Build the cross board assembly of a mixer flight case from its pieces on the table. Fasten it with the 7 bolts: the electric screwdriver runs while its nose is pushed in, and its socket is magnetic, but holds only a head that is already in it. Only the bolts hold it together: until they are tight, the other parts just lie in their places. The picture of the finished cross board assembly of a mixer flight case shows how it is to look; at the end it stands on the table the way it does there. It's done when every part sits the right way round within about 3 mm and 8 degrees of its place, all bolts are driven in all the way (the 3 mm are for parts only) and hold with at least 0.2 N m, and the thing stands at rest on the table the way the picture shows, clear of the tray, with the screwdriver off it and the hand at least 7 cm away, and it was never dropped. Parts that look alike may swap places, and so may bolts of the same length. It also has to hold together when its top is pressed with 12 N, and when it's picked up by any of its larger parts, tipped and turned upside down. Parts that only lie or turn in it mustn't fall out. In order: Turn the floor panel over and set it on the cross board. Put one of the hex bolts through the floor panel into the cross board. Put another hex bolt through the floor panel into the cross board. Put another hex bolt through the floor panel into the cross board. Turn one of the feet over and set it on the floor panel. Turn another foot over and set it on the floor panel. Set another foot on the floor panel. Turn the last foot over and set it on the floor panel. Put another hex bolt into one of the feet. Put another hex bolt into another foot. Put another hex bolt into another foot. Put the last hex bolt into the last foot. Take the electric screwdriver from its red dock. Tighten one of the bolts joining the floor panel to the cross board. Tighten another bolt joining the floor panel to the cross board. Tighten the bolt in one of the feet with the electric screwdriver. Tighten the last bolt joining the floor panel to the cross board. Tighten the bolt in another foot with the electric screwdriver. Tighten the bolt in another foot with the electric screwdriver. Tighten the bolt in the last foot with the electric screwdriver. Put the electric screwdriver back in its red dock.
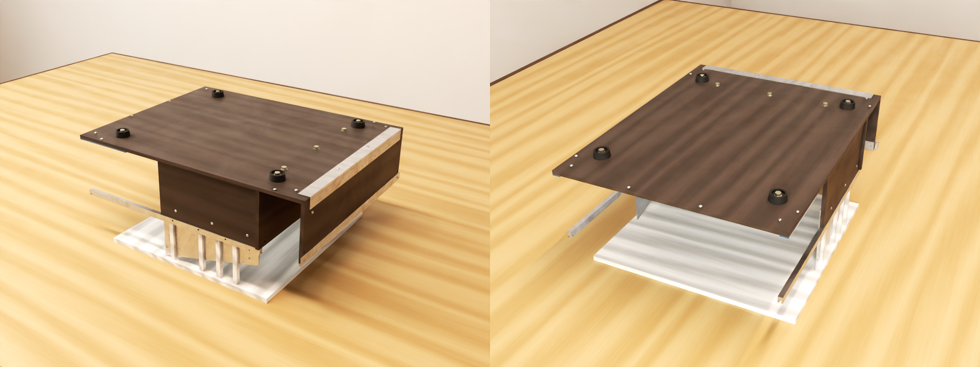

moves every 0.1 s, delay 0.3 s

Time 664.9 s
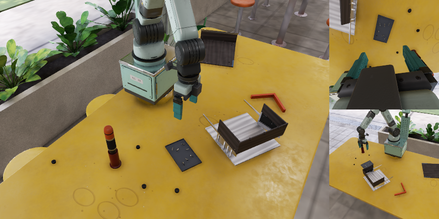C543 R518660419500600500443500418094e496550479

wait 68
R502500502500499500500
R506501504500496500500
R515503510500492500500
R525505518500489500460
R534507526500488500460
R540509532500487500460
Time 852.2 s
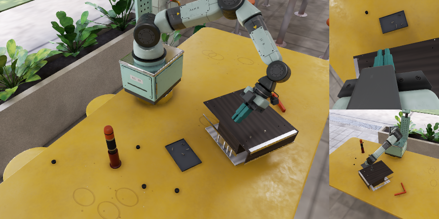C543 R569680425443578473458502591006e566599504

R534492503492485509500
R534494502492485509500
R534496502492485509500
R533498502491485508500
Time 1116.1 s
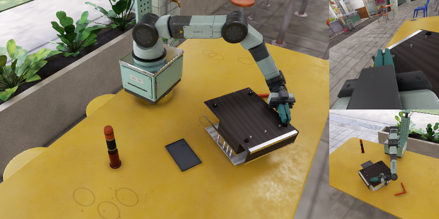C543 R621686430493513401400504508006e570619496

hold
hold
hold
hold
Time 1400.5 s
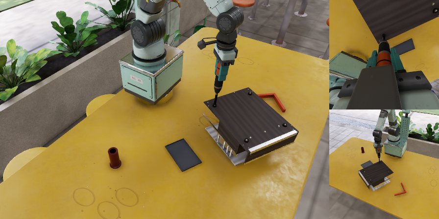C543 R554654459500600500517500401034e502545497

hold
hold
hold
hold
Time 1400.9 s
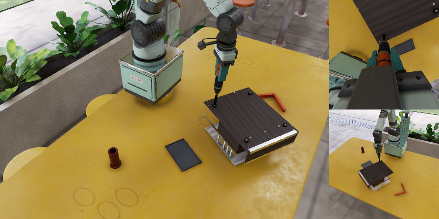C543 R554654459500600500517500401034e503545497

R500503500
hold
hold
R499503500
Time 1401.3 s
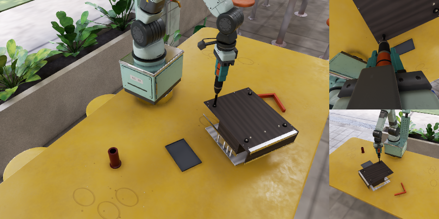C543 R554655459500600500517500401034e503545497

hold
hold
R500503500
hold
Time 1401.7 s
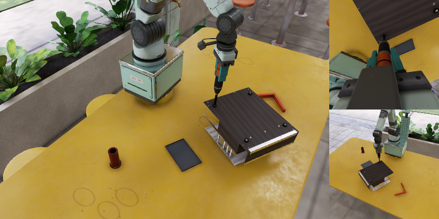C543 R554655459500600500517500402034e503545497

hold
hold
hold
R500503500
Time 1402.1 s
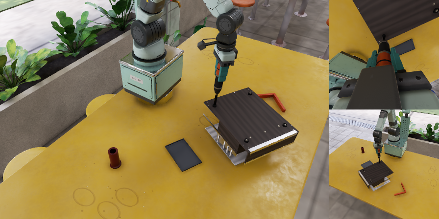C543 R554655459500600500517500402034e503546497

hold
hold
hold
R499503500
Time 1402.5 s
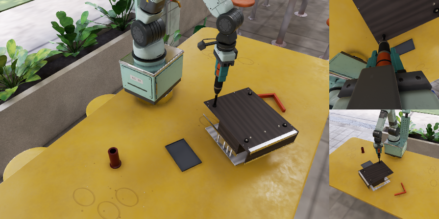C543 R554655459500600500517500402034e503546497

hold
R500503500
R500503500
hold
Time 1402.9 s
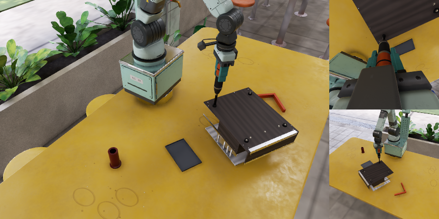C543 R554655459500600500517500402034e503546497

hold
hold
hold
R500503500
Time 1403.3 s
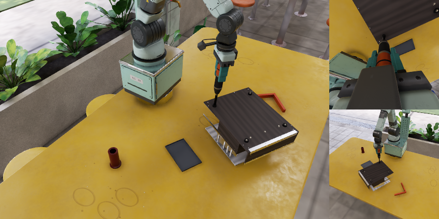C543 R554655459500600500517500402034e503546497

hold
hold
R499503500
hold
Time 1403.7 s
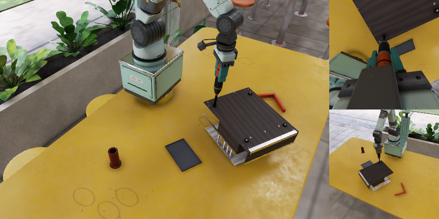C543 R554655459500600500517500402034e503546497

hold
R500503500
hold
hold
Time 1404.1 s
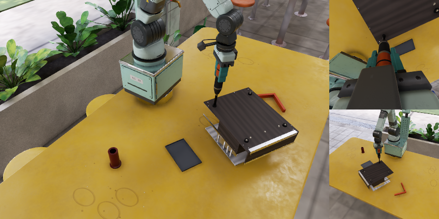C543 R554655459500600500517500402034e503546497

hold
hold
hold
hold
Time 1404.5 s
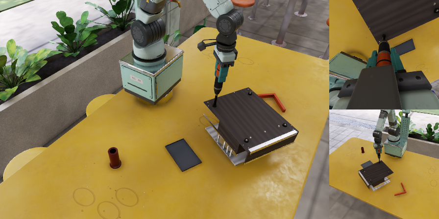C543 R554656459500600500517500402034e503546497

hold
hold
hold
hold
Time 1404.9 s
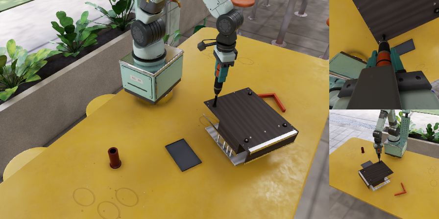C543 R554656459500600500517500402034e503546497

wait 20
R500502500
R500499500
R500498500500499500500
R500500500500497500500
R500500500499497500500
R500500501
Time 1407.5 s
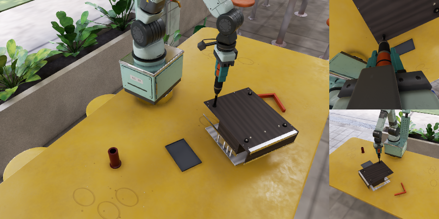C543 R554655459500600500517500402034e503546497

R500499501
hold
R500498500
hold
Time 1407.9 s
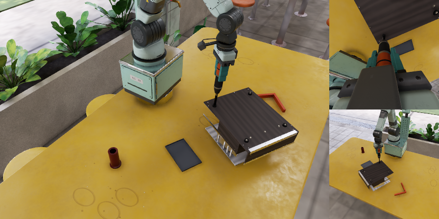C543 R554655460500600500520500402034e503545497

R500497500
hold
hold
hold
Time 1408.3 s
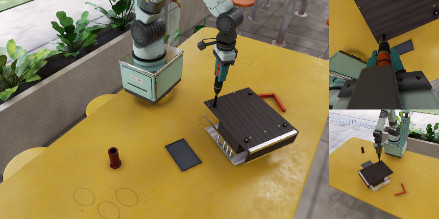C543 R554655460500600500520500402034e503545497

hold
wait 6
R500495500
R500490500
R500486500
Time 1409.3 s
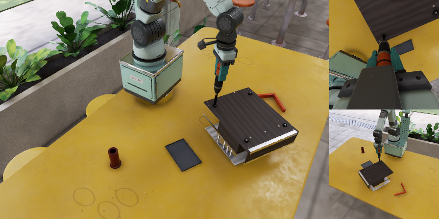C543 R554654460500600500520500402034e502545498

R500485500
R502485500
R504486502
R514484506
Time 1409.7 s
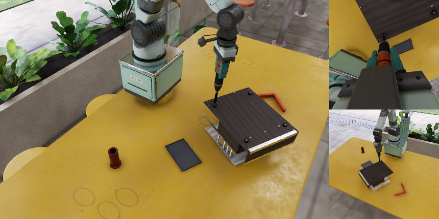C543 R554651460500600500520500402034e501545499

R525480511
R536479516
R543482520
R549487523
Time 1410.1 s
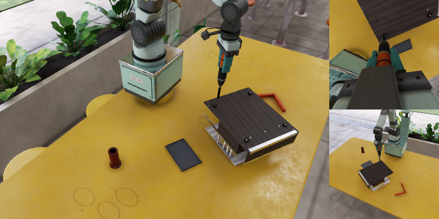C543 R558644462500600500520500402034e500544501

R551492523
R550497523
R547501521
R540507518
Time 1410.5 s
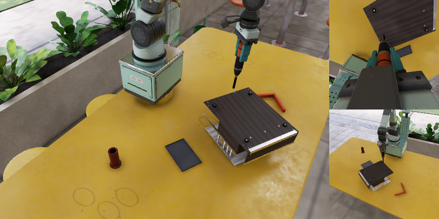C543 R576638470499600500520500402034e507546500

R531511514
R519511509
R510509504
R503505501
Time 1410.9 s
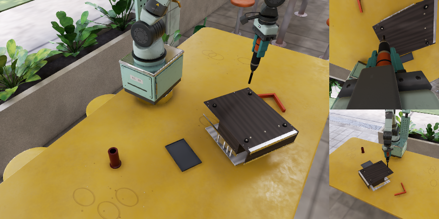C543 R594639478499600500520500402034e520551498

hold
hold
R500499500
Re501500503
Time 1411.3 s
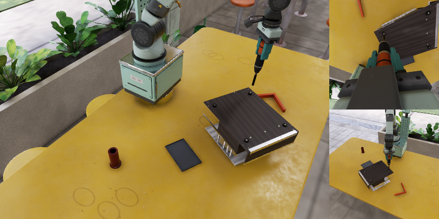C543 R598643480499600500520500402034e525554497

hold
hold
hold
hold
hold
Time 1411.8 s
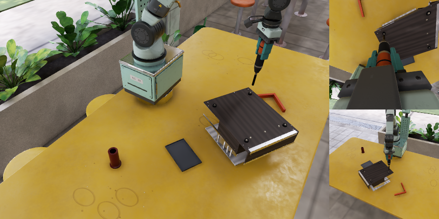C543 R598643480499600500521500402034e525554498

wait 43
R500500500
R499503500
R499507500
R499510500
R500511500
R500511500
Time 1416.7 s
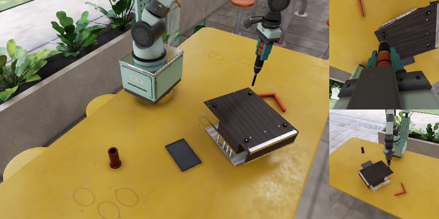C543 R598644480500600500520500402034e525554497

R500511500
R500509500
R500506500
R500504500
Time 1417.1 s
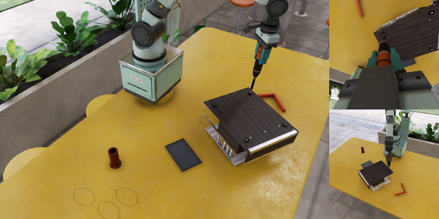C543 R598649480499600500520500402034e526555497

R500503500
R500502500
R500501500
R500501500
